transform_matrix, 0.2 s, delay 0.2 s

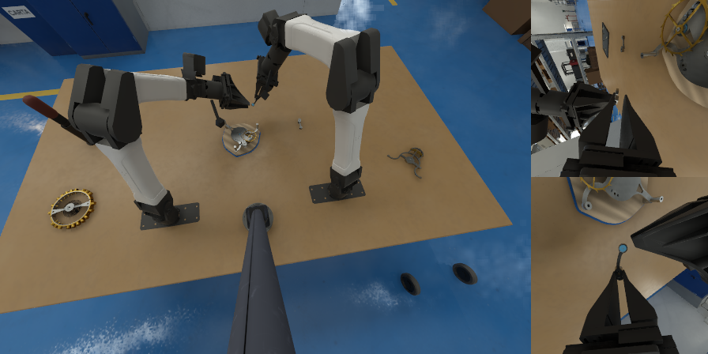R 449 -64 114, 23 40 -89, 13 89 43, 11. L 409 -14 114, 13 -91 -39, 23 41 -88, 15. Camera -103 -9 621, 38 -6 -92, -15 -99 0
right matrix: -0.965 0.131 0.228 0.449 0.215 0.892 0.397 -0.064 -0.151 0.432 -0.889 0.114; gripper: 0.011
left matrix: -0.965 0.227 0.132 0.409 -0.027 0.413 -0.910 -0.014 -0.261 -0.882 -0.393 0.114; gripper: 0.015

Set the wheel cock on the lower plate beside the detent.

right matrix: -0.970 0.155 0.188 0.427 0.212 0.917 0.339 -0.065 -0.120 0.369 -0.922 0.123; gripper: 0.001
left matrix: -0.943 0.239 0.232 0.413 -0.044 0.600 -0.799 0.047 -0.330 -0.764 -0.555 0.110
